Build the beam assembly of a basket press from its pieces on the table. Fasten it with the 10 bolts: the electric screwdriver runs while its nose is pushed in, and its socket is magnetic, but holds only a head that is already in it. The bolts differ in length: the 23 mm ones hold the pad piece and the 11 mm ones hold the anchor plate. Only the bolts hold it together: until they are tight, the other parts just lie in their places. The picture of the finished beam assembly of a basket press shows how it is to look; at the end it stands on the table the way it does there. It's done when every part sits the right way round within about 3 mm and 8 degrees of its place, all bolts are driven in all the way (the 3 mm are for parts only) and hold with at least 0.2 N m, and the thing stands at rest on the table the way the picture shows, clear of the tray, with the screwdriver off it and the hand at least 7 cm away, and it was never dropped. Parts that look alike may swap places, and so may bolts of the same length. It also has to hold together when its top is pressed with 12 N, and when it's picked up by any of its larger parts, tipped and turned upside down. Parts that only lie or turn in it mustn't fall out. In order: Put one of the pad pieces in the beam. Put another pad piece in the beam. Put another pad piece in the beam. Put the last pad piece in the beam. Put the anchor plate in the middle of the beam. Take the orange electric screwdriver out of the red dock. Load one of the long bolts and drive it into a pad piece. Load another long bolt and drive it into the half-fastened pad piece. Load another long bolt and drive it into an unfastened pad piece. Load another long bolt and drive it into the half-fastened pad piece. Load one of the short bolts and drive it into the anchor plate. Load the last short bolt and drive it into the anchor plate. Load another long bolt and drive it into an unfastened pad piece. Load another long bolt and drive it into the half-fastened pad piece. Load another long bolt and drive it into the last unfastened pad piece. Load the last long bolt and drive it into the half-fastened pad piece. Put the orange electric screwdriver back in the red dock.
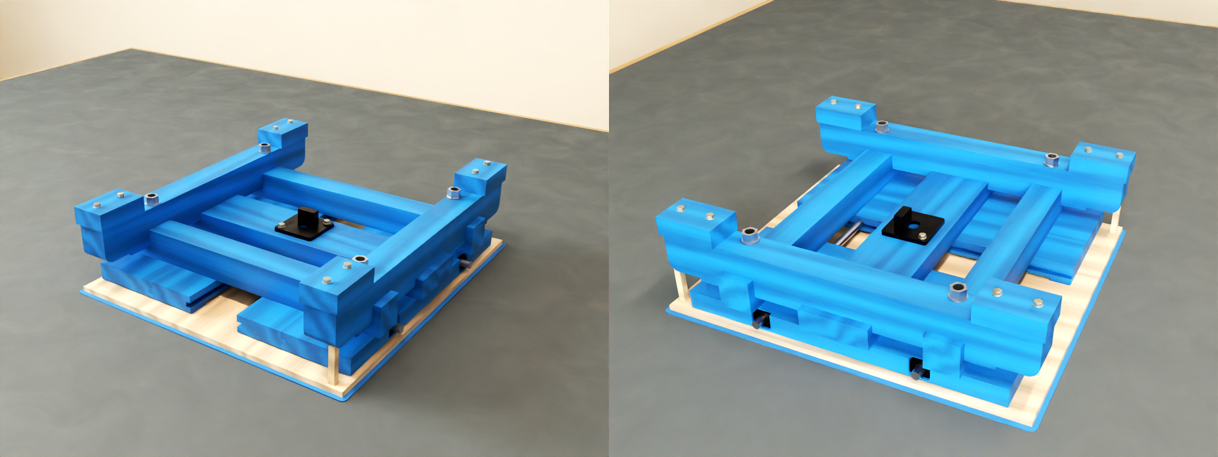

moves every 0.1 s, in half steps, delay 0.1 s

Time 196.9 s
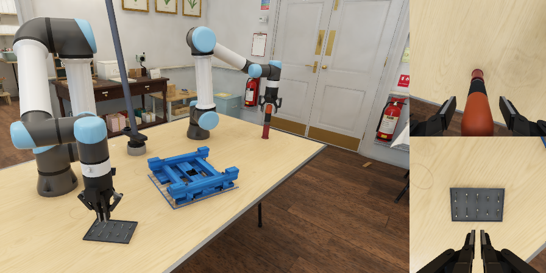C523 R429638406500600502600500493009 L605618632500600499408500539072

L500500500500500500460
L500500500500500500460
L500500500500500500460
hold
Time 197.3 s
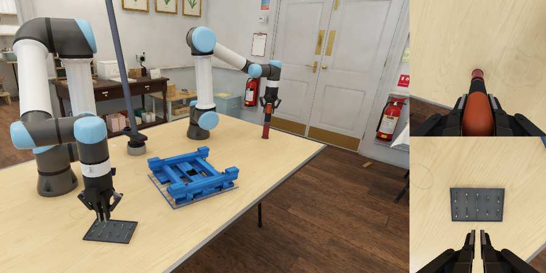C523 R429638406500600502600500494009 L605618632500600499408500539036

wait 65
L500500500
R499504503500502500500 L500494500
R499510504500504500500 L500486500
R500520506500508500500 L500470500
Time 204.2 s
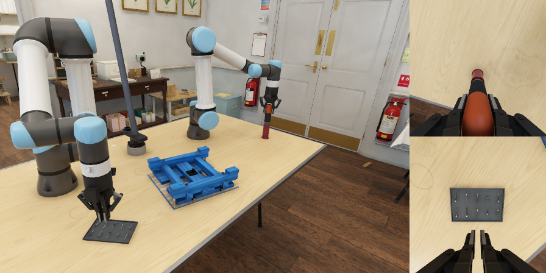C523 R428639406500600502600500492009 L605617632500600499408500539036

R499530509500510500500 L502452499
R498542511500512500500 L501432497
R498546511500512500500 L499420496
R498542507500512500500 L493412492500502500500
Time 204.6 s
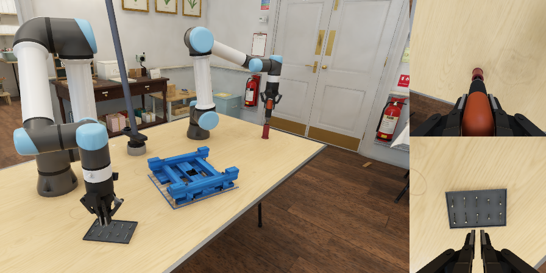C523 R428646408500600502599500485009 L605606632500600499408500539036

R499530504500508500500 L486416484500506500500
R501520502 L474424469500512500500
R501512502 L460442453499516503500
L448458438498520501500
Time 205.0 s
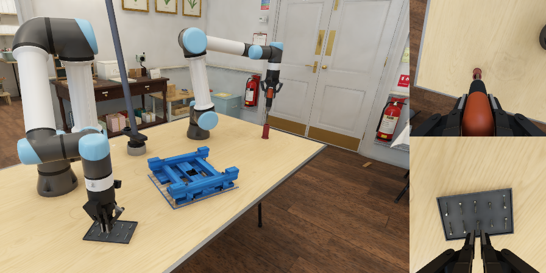C523 R428652409500600502598500480009 L600589627500600500411500545036

L439470428500522500500
L433476424500524500500
L435482423498524501500
L437486425498524501500
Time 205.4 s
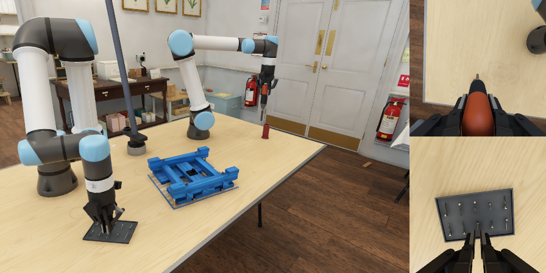C523 R428652409500600502598500480009 L587583611500600500420500560036

L435486423500524500500
L434486421500522500500
L434488421498522501500
L437488425499524503500
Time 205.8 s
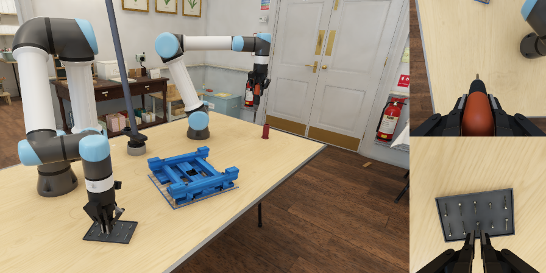C523 R428652409500600502598500480009 L573581594500600500431500573036

L437488425498524501500
L432490422498524501500
L432490422498522501500
L435492423498522501500
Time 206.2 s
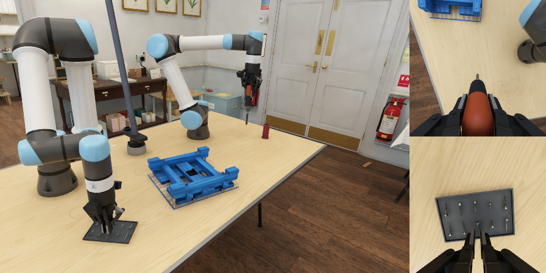C523 R428652409500600502598500480009 L559579577500600500445500584036

L437494423498524501500
L436494421498524501500
L438494420499522503500
L439494422498522501500
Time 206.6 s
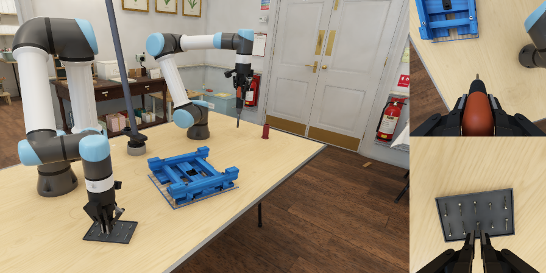C523 R428652409500600502598500480009 L544578560500600500461500592036

L435494419498524501500
L434494421498524501500
L434494421499524503500
L435496423499522503500
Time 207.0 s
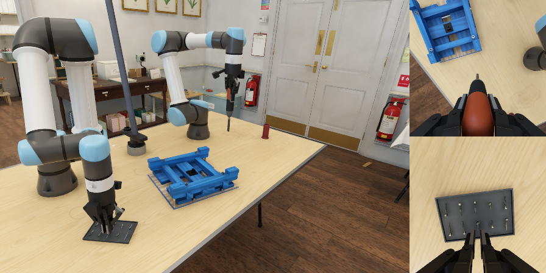C523 R428652409500600502598500480009 L530577543500600501478499597036

L437496423498522501500
L437496423498522501500
L434496421499524503500
L433496420499524503500
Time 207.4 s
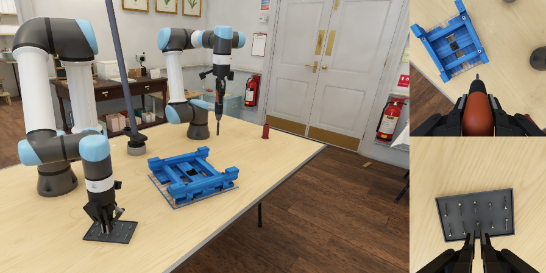C523 R428652409500600502598500480009 L516577526500600501495499600036

L435496419498524501500
L435498419498524501500
L433498420498522501500
L433498420498522501500
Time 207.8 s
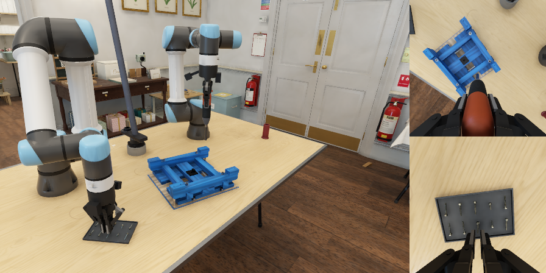C523 R428652409500600502598500480009 L502576509500600501513499599036

L435496419499524503500
L436496421499524503500
L436498421498522501500
L436498421498522501500
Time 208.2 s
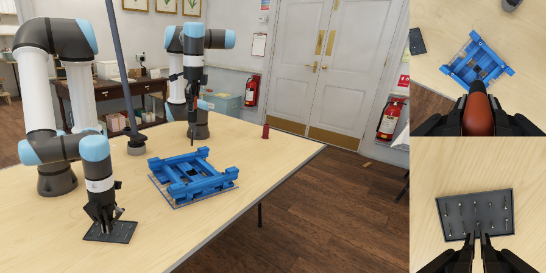C523 R428652409500600502598500480009 L487576492500600501530499595036

L433498420499524503500
L435496423498524501500
L437498423500522500500
L437498423500522500500
